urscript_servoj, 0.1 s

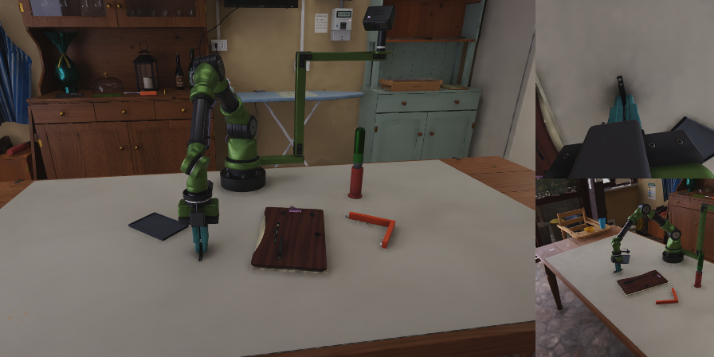R joints 28 42 14 93 -27 54 -19, 445 -144 15, 1 0 -100, -7 -100 0, 7. Camera 1257 -93 507, -92 14 -36, 15 99 0
servoj([0.4858, 0.7360, 0.2389, 1.6242, -0.4726, 0.9391, -0.3259])
rq_move(237)

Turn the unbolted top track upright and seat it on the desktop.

servoj([0.4872, 0.7290, 0.2406, 1.6234, -0.4731, 0.9486, -0.3302])
